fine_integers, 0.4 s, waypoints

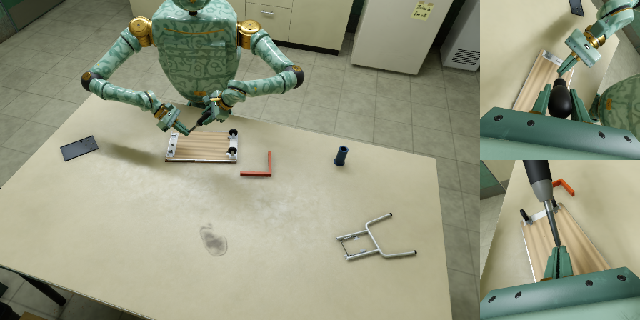R 473 -19 852, 20 73 -65, 96 -26 0, 2. L 499 75 965, -16 -61 -77, -94 -15 31, 34. Base. Camera 1477 246 1854, -65 -2 -76, -4 100 1
47282,-1949,85191,-19590,-14962,-9028,226,49937,7498,96525,19732,-15151,3482,3400,0,0,0

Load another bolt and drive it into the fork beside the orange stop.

47323,-1953,85321,-19534,-14899,-9059,481,49764,7050,95821,19732,-15162,3465,2424,0,1,0
